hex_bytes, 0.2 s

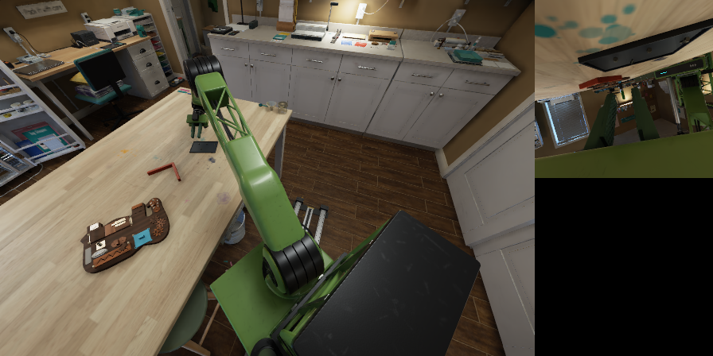R -406 651 816, 0 38 -93, 100 0 0, 25. Base. Camera 710, 0 78 63, 100 0 0

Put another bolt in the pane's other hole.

90D814869800800800E26800800800
